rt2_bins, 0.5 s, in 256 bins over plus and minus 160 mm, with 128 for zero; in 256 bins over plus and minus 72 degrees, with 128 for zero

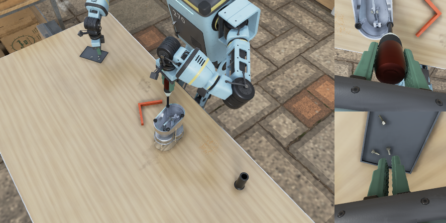R 430 -388 45, 0 0 -100, -48 -87 0, 7. L 397 254 342, 0 0 -100, 0 -100 0, 37. Base. Camera 878 887 1327, -33 -44 -83, -80 60 0

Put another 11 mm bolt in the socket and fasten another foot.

0 128 128 128 128 128 128 235 128 128 152 128 128 128 193 128 128 128
